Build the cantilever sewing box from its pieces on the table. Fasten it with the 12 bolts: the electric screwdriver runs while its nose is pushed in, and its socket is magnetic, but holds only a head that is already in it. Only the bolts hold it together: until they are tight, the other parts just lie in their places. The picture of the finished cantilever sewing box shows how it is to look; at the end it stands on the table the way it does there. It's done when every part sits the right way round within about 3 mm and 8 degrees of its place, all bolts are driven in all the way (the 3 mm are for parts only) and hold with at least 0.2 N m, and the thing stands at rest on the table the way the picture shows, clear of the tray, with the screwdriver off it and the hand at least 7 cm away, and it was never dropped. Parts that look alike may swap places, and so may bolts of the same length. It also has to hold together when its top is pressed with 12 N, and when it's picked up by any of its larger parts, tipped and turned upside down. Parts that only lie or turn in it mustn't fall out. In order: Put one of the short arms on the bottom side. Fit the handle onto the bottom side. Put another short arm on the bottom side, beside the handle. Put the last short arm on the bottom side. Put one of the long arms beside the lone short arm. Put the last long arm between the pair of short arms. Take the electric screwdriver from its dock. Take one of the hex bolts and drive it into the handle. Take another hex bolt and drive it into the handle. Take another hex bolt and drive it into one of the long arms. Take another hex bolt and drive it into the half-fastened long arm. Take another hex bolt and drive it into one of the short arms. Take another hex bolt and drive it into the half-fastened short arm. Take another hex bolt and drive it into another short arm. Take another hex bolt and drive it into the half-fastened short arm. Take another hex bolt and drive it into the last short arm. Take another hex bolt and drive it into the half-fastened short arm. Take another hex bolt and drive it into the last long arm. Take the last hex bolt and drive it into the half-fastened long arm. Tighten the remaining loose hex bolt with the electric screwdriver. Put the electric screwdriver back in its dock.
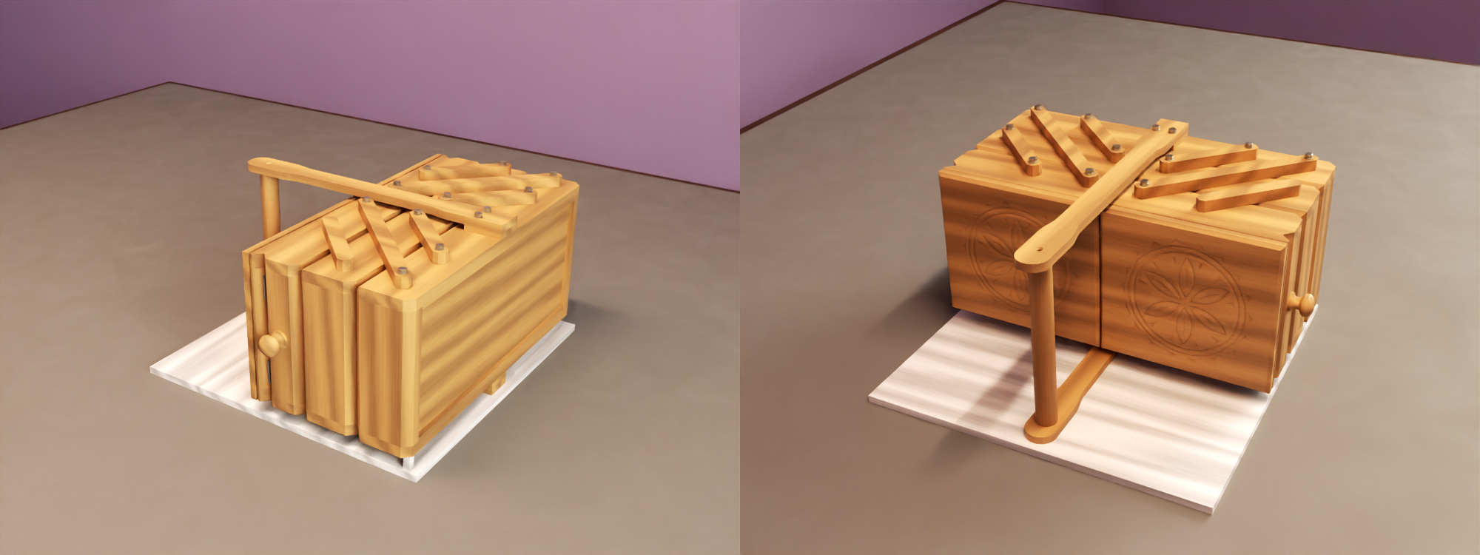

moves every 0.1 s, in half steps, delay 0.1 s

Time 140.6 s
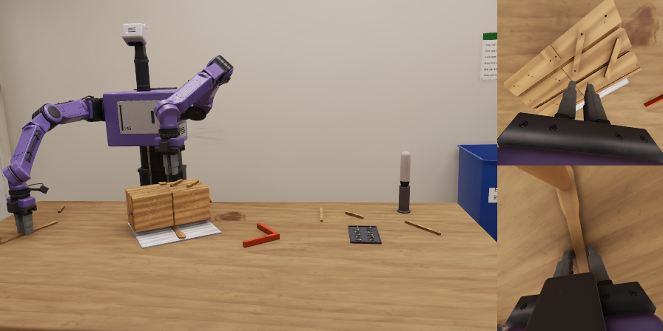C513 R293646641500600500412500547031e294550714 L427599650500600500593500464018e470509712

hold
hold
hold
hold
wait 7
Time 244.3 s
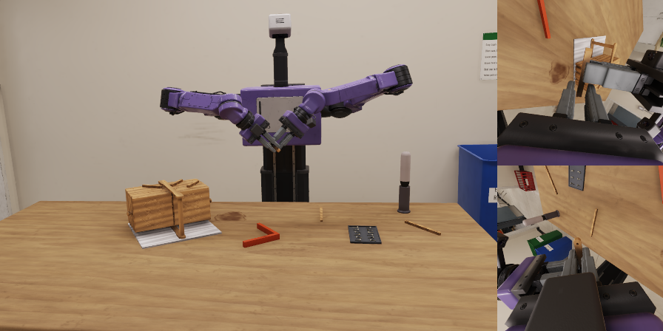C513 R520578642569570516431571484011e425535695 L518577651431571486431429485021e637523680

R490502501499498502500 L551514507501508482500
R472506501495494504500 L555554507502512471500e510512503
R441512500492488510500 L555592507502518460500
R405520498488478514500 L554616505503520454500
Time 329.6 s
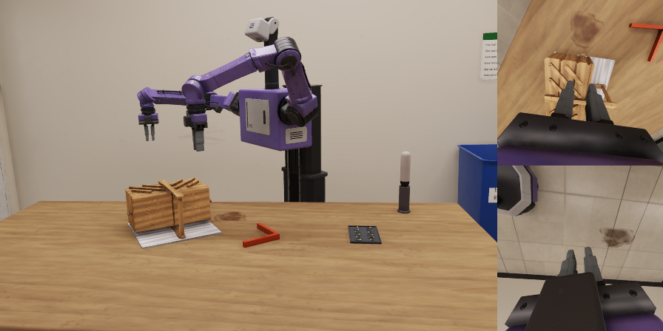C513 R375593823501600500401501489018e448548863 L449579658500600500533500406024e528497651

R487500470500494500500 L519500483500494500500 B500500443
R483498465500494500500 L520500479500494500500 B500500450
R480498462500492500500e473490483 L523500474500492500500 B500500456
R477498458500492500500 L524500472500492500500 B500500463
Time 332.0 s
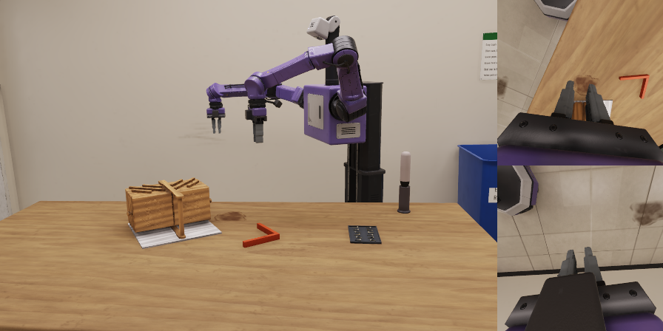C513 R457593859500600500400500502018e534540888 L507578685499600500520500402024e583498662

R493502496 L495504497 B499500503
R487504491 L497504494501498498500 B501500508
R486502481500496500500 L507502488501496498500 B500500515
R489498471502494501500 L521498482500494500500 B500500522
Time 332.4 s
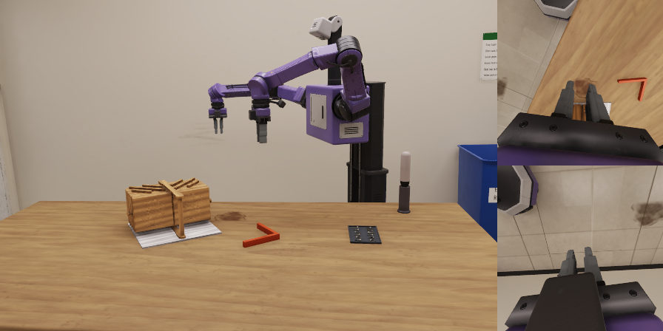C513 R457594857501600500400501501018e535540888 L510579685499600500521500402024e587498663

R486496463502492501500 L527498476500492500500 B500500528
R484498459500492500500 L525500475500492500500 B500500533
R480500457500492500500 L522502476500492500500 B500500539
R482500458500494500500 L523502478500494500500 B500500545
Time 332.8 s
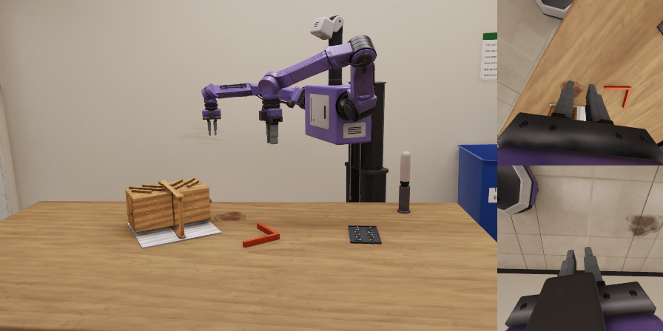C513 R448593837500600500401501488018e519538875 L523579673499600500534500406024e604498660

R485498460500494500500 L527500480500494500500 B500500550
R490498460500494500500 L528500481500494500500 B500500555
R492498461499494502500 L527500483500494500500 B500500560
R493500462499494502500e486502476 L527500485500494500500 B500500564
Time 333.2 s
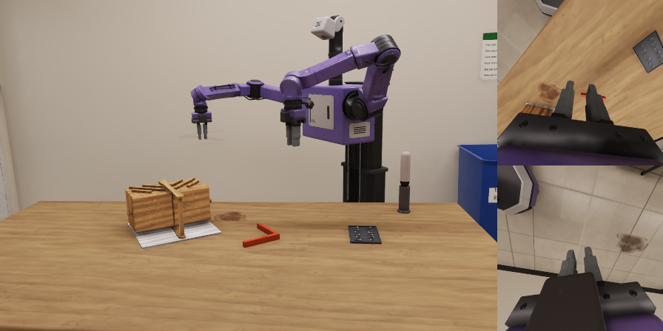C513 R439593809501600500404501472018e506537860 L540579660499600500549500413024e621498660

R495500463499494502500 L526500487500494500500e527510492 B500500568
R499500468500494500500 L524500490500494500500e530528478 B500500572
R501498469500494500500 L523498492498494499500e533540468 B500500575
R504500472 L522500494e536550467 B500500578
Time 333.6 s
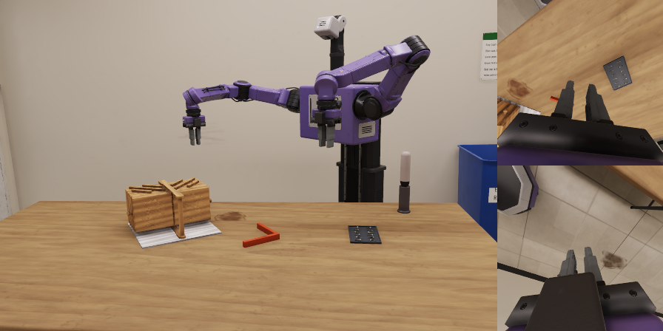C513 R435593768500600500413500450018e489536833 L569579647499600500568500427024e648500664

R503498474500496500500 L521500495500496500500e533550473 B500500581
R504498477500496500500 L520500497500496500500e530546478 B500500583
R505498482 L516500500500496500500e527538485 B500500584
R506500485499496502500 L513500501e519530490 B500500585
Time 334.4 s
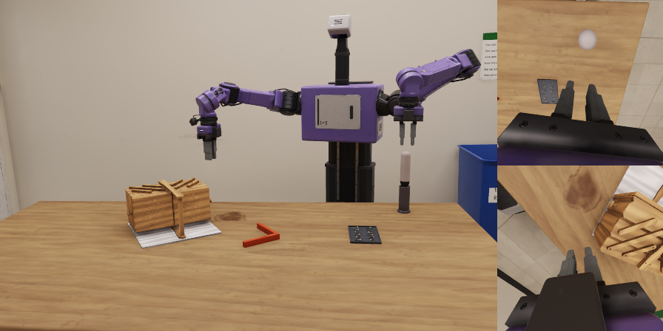C513 R462593681500600500452500413018e476536764 L640579645500600500596500472024e706512695

L500500500500500500500 B500500584
R498500504 L496500498e495492502 B500500582
R494500506 L495498497 B500500580
R490498510500502500500 L490498497500502500500e482474499 B500500577
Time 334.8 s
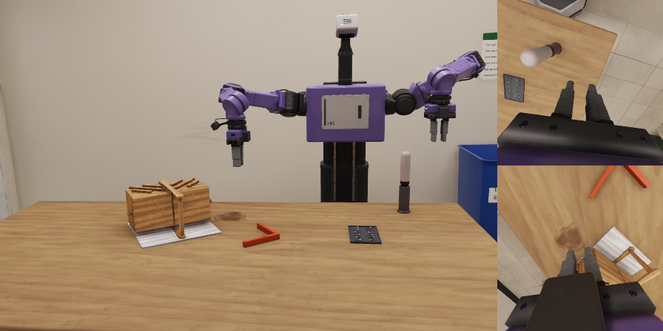C513 R490593647500600500475500403018e483536731 L671579657500600500600500497024e723513721

R487500511 L489498496e476466498 B500500574
R483500514500504500500 L488500493500504500500e469458494 B500500570
R481500514500504500500 L485500490500504500500e464456491 B500500566
R476500514500504500500 L484500487500504500500e464458487 B500500562
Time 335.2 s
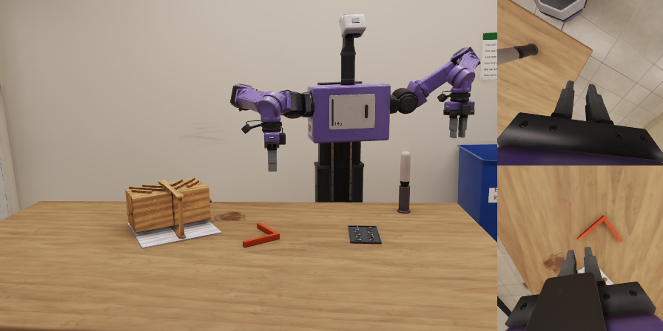C513 R520593625500600500496500400018e494536705 L694579673500600500598500519024e729508747

R474500513500506500500 L483498486498504499500e466464484 B500500558
R472500514500506500500 L482498483498506499500 B500500553
R469498515500506500500 L483498481500506500500e476476478 B500500547
R466500516500506500500 L482500479500506500500 B500500541
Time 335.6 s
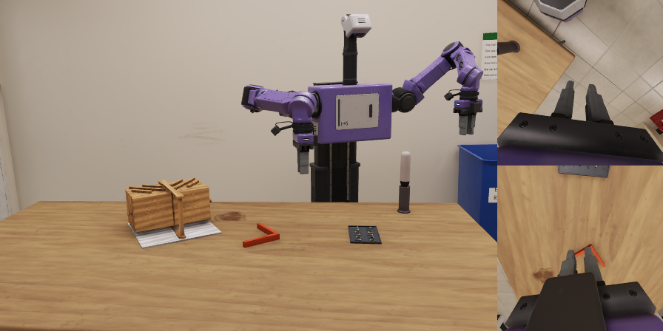C513 R545593613500600500512500401018e507536686 L709579688500600500594500535024e726502769

R463500514500506500500 L480500478500506500500 B500500536
R461502513500506500500 L478500477500508500500 B500500530
R461500513500506500500 L479500475500508500500 B500500524
R458500514500508500500 L479500472500508500500 B500500518
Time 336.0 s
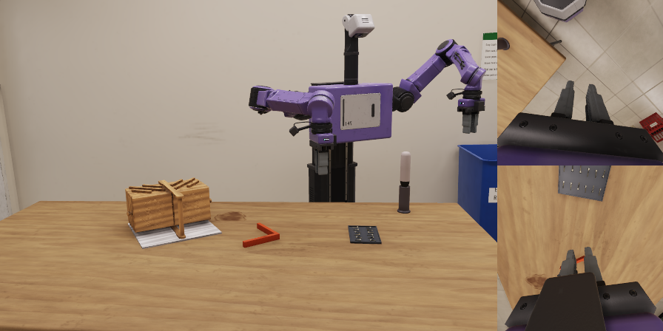C513 R555593609500600500519500402018e511537681 L714579695500600500592500540024e724500774

R457500515500508500500 L479500472 B500500512
R456500514500508500500 L477500471500508500500
R456500514500508500500 L479498472500508500500
R461500513 L481498476
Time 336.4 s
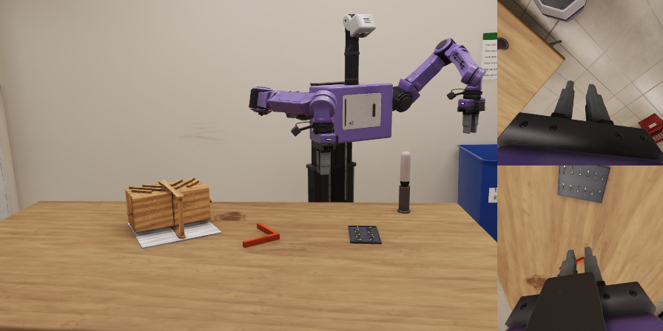C513 R554593610500600500518500402018e509538682 L714579694500600500592500540024e722499772

R472500510502504501500 L486500483499504502500
R483500507 L491500491
L496500495497502501500
R496498503500502500500
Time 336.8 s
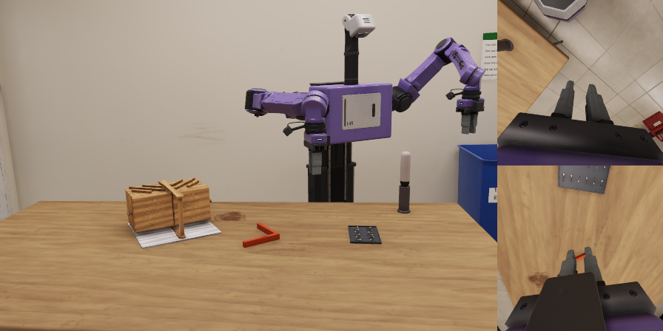C513 R549593611500600500515500401018e507539683 L712579691500600500593500537024e722498770

hold
hold
R500500500
R503500499 L502500501
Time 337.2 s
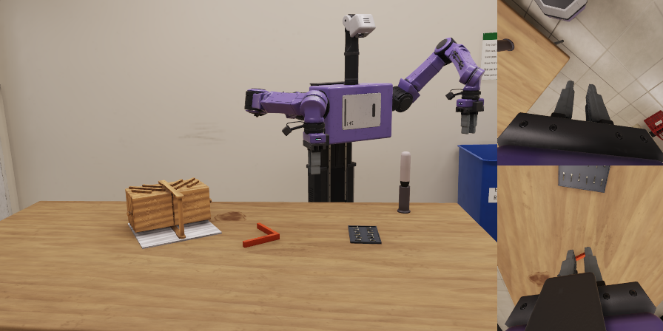C513 R549593611500600500515500401018e506539684 L711579691500600499593500537024e722498770

hold
hold
hold
hold
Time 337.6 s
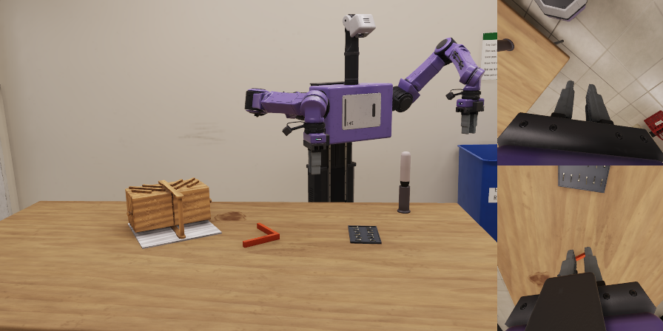C513 R549593611500600500515500401018e506539684 L711579691500600499593500537024e722498770

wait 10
R505500503500502500538
R519498511500506500500
R542496523500514500500
R570490538500522500500
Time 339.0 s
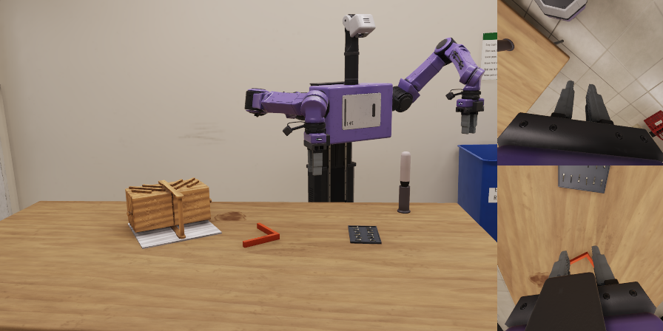C513 R550593612500600500513500401055e507539684 L711579691500600499593500537024e722498771

R595488552500530500500
R611486561500536500500
R618488564500538500500
R618488564500540500500e535472478
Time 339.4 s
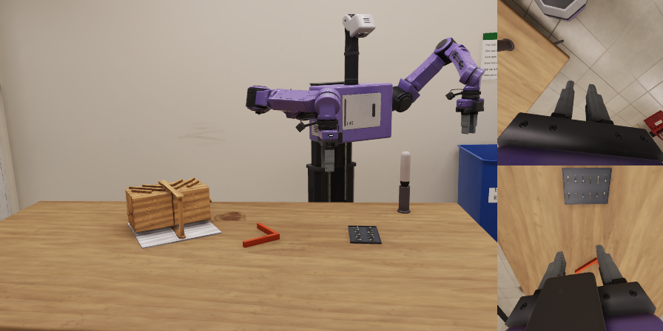C513 R563592619499600500499500400056e508536683 L711579691500600499593500537024e722498770

R617490566503540499500
R618488567501540498500
R618486567501538498500
R618488567500538500500e563458473
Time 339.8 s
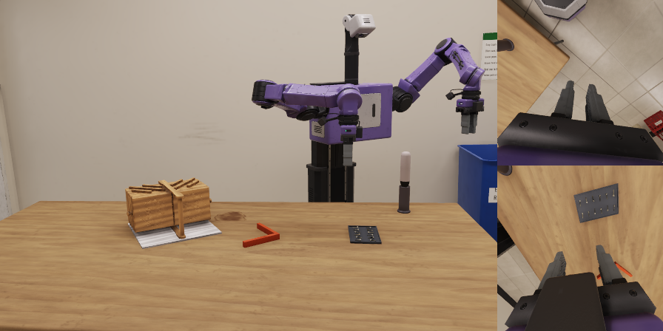C513 R582590629499600500477500403056e515531679 L711579691500600499593500537024e722498771

R618488567501538498500
R618488567501540498500
R619486565501540498500e584454480
R619486565501540498500
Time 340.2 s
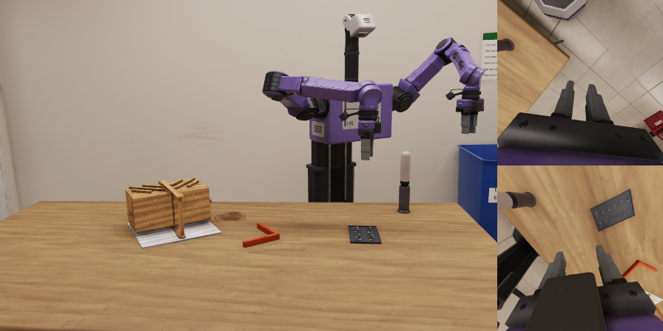C513 R604588641499600500454500411056e529521674 L711579691500600499593500537024e722498770

R619486565501538498500
R621486566501538498500e602458492
R619486565500540500500
R619484565500540500500e607464504
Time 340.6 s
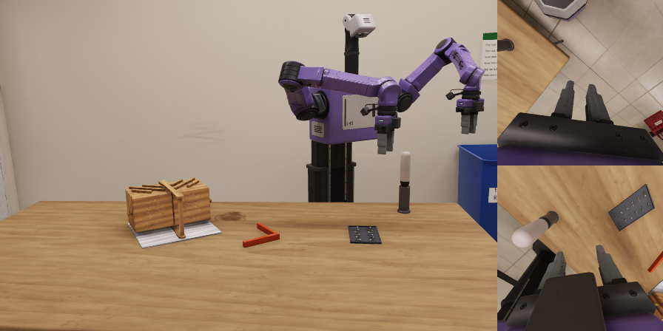C513 R623585651499600500436500423056e545514672 L711579691500600499593500537024e722498770

R611484561501536498500
R589486549501528498500
R563490535499520497500
R535494519
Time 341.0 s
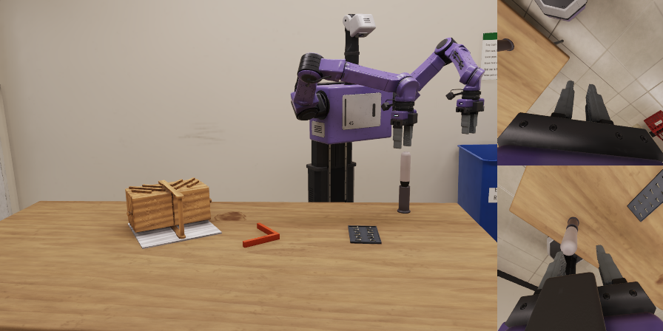C513 R638584660499600501423500436056e558510674 L712579691500600499593500537024e722498770

hold
R505498503501502498500
hold
hold
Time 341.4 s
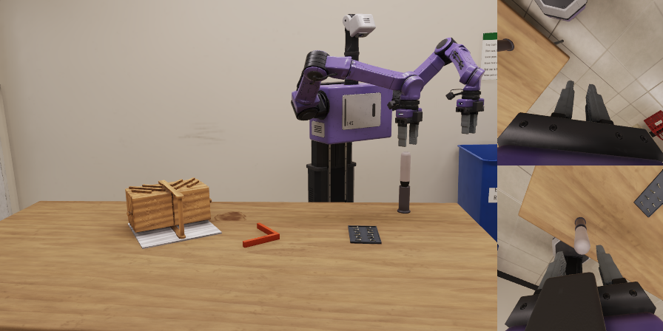C513 R642583662500600500420500440056e562509675 L711579691500600499593500537024e722498770

hold
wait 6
R498502499
R496510500
R493522501
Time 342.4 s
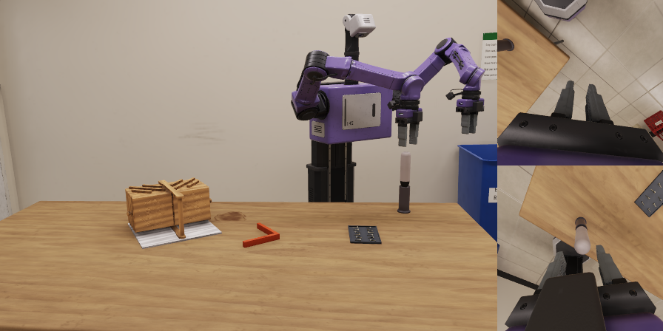C513 R642583662500600500420500440056e561509675 L711579691500600499593500537024e722498770

R491544500e498520487
R491566500
R494586499
R496594498e512540477
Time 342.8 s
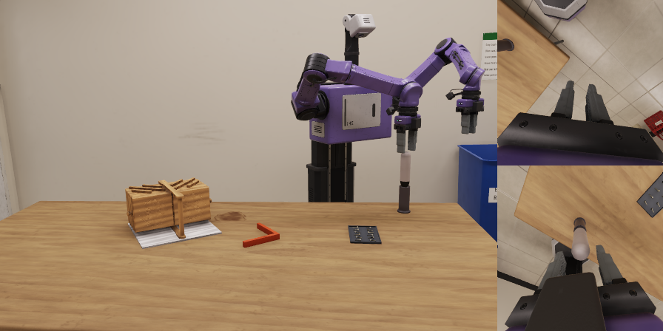C513 R641590662500600501420500440056e561511673 L711579691500600499593500537024e722498771

R498592499
R501580503
R499560502
R499540502
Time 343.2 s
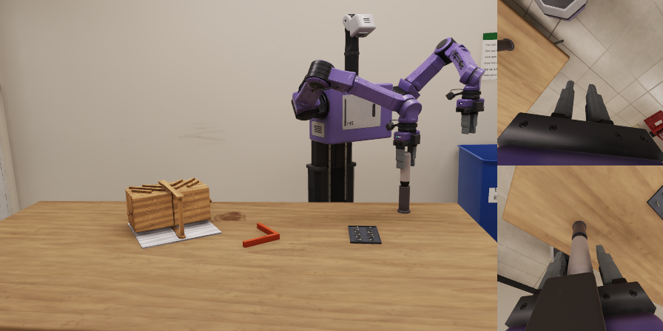C513 R641606662500600501420500440056e564518670 L711579691500600499593500537024e722498771

hold
hold
hold
hold
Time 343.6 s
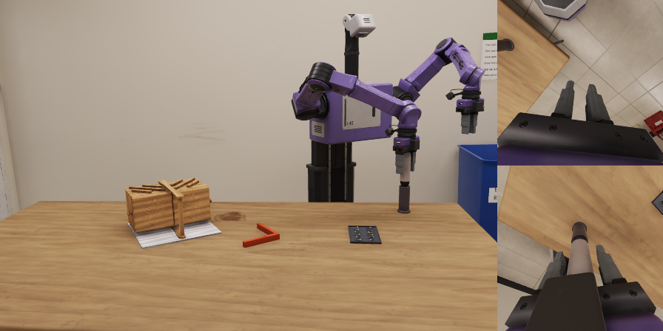C513 R641608662500600501420500440056e565519669 L711579691500600499593500537024e722498770

R500500500500500500460
R500500500500500500460
R500500500500500500460
hold
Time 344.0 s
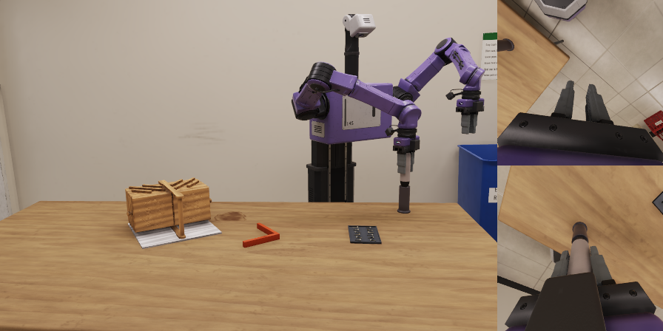C513 R641608662500600501420501440036e565519669 L711579691500600499593500537024e722498771

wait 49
R498498499
R498482499
R498462499e490488506
R500434500
R502410501
R502396501e484460521
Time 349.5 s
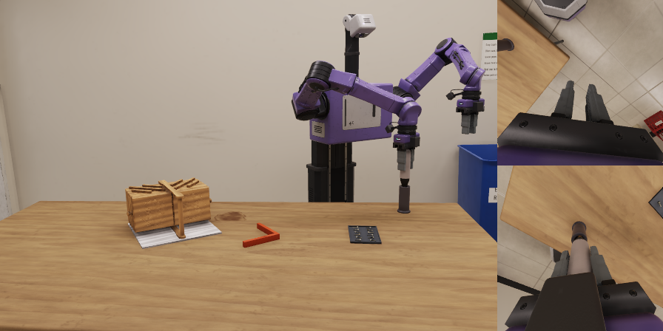C513 R641604662500600501420500440036e563517670 L712579691500600499593500537024e722498771

R502392501
R501394503
R499392502e487462525
R500384500
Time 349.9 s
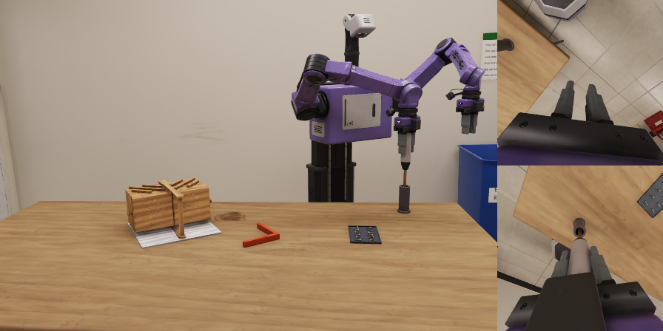C513 R641586662500600501420500440036e560509675 L711579691500600499593500537024e722498770

R498374499
R498364499e493458533
R500364500
R502380501
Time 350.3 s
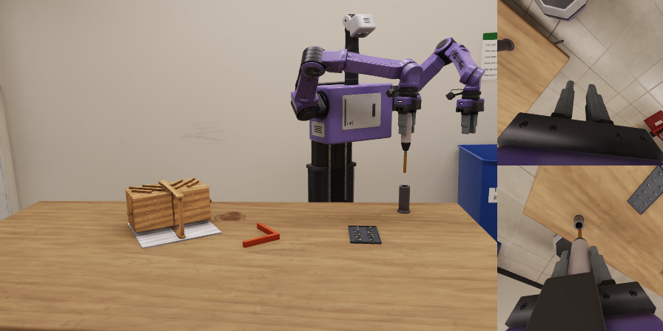C513 R641569662500600501420500440036e559504678 L711579691500600499593500537024e722498770

R501406503
R501440503
hold
hold
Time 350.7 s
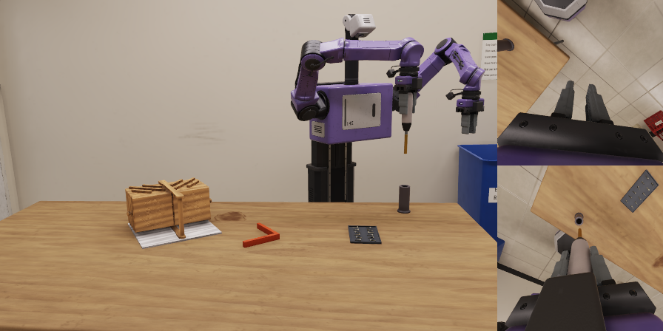C513 R641553662500600501420500440036e559499683 L711579691500600499593500537024e722498770

hold
hold
hold
B500500499
R497496501 L496500498 B500500495
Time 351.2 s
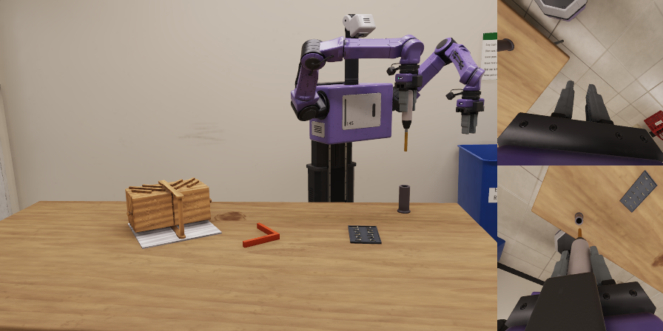C513 R641551662500600501420500440036e559499683 L711579691500600499593500537024e722498770

R492496498500502500500 L492500493500502500500 B500500489
R482498495500504500500 L485500485500504500500 B500500483
R474498493500506500500e477504496 L479498480500506500500 B500500477
R470498493500508500500 L477498476500508500500 B500500470
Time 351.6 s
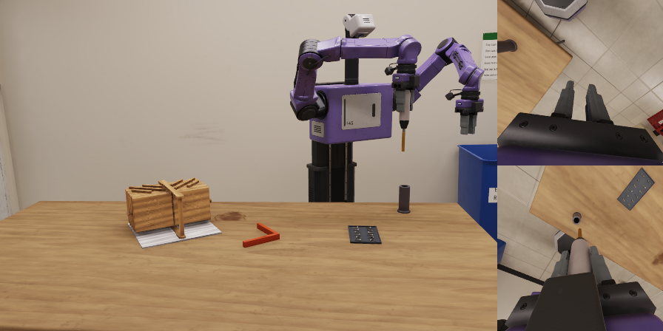C513 R637551661500600501418500443036e556498685 L708579687500600499594501533024e721498766

R469498494500508500500 L475498475500508500500 B500500464
R468496496500508500500 L475500475500508500500 B500500458
R469498499500506500500 L474500477500508500500 B500500453
R469496499500508500500 L474500481 B500500448
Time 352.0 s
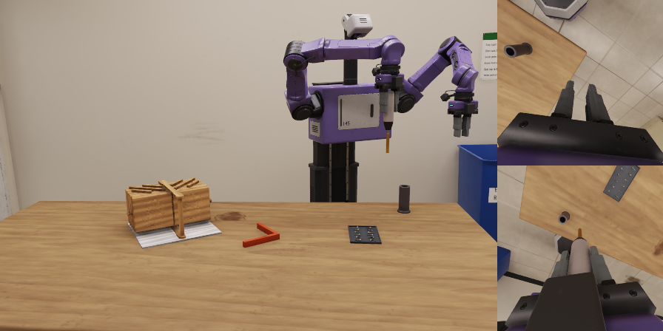C513 R617551657500600500410500457036e539499694 L693579671500600499599500517024e716498745

R470498500 L475498484498506499500 B500500443
R474496502500506500500 L474498486498506499500 B500500439
R476496503500506500500 L475498487500506500500 B500500434
R477498505500506500500 L476500489500506500500 B500500430
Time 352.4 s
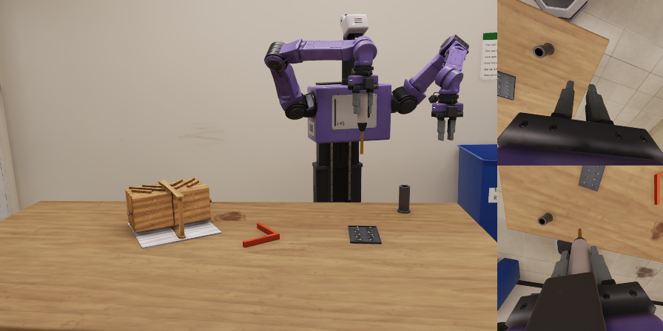C513 R593551658500600500403500477036e522499710 L669579656500600499600500496024e706497723

R477498505500506500500 L478500490500506500500 B500500427
R478498506500506500500 L476500494500506500500 B500500424
R483496507 L480498496 B500500421
R486496508500504500500 L481498497499504502500 B500500418
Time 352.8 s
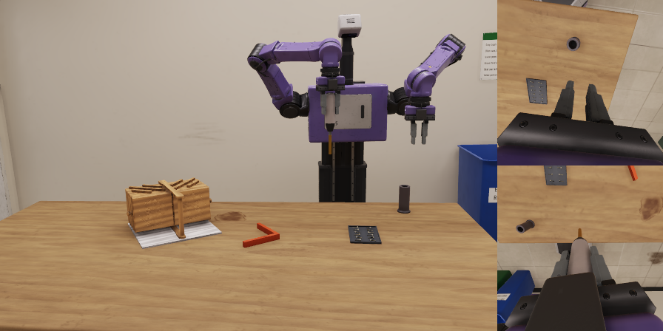C513 R564552665500600500400500503036e508498733 L637579644500600500596500471024e689497700

R488496509 L485498499 B500500416
R491496509500504500500 L486500501500504500500 B500500415
R492496507 L488500500 B500500414
R494496506 L492500502 B500500414
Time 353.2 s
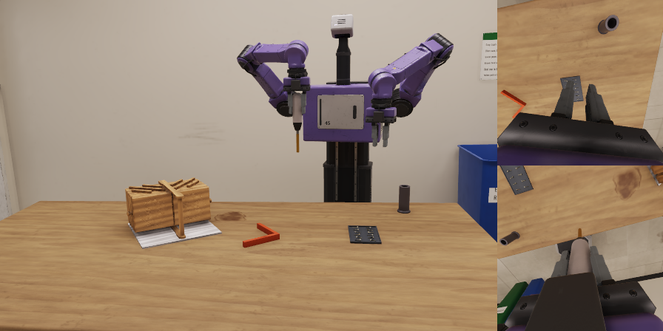C513 R537551681501600500404500529036e500498761 L602579641499600500584501446024e666497682

L495498502 B500500414
B500500414
B500500415
R502498501 L504498500499500502500 B500500417
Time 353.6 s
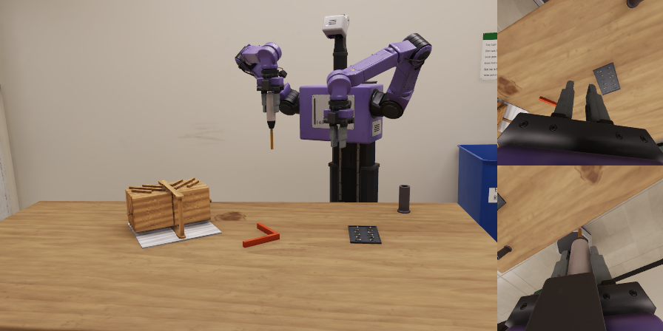C513 R517551700501600500414500551036e499498783 L571579646500600500570500428024e646497672

R504498497 L507500499 B500500419
R505498496 L508500498 B500500421
R507496492500498500500e498504492 L509500496500498500500 B500500423
R508496490 L513498493 B500500427
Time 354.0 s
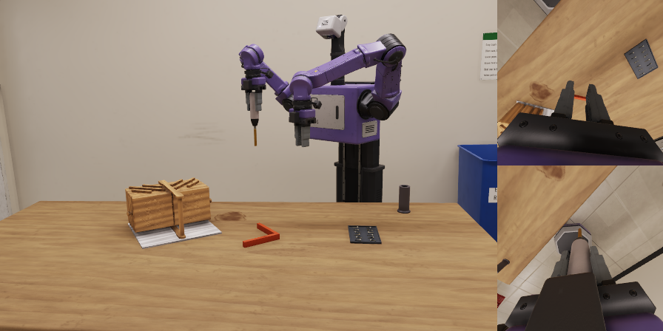C513 R502552724501600500429500570036e505498808 L542579659499600500550501413024e621497666

R507496488500496500500 L514498492500496500500 B500500431
R506498485500496500500 L517498489500496500500e516502491 B500500435
R507498483499494502500 L518500487500494500500 B500500439
R506498481 L519500486 B500500444
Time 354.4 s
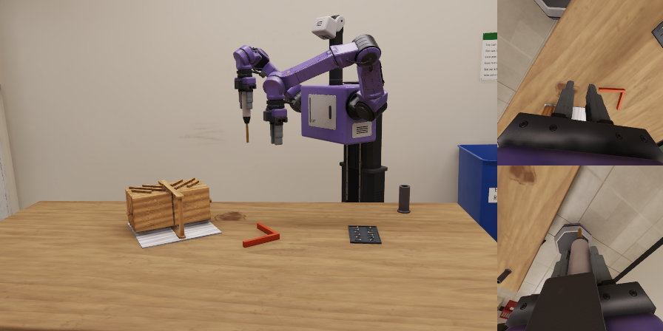C513 R495551746501600500444501583036e514499828 L521579674499600500533500405024e600497665

R507496479500494500500 L520500484500494500500 B500500449
R506496476500494500500 L520500481500494500500 B500500454
R505496473500494500500 L520500479500494500500 B500500460
R505498473500494500500 L521500478500494500500 B500500466
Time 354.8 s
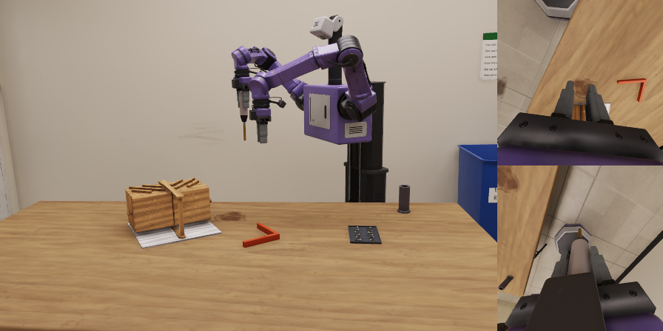C513 R492551761501600500454500589036e523498839 L509579686499600500520500402024e586497666

R505498471500494500500 L523500474500494500500 B500500472
R505498471500492500500 L523500474500492500500 B500500478
R503496470500492500500 L523500474500492500500e526506482 B500500484
R503496470500492500500 L522498473500492500500 B500500490
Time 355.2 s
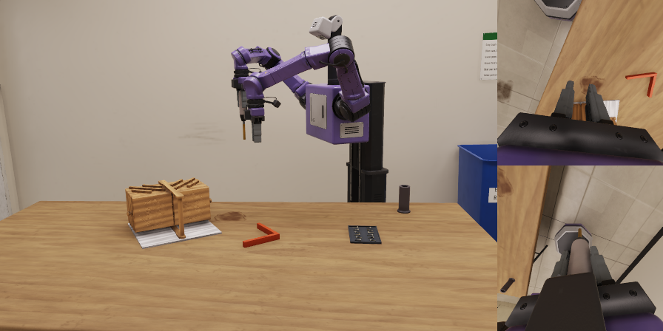C513 R492551766501600500459501591036e528498842 L505579691499600500515500401024e580497666

R503496470500492500500 L523500471500492500500 B501500496
R503498470e490506476 L522500473 B506500500
R503498474500494500500 L520500477500494500500 B514500501
R499500481 L511502483 B524500501
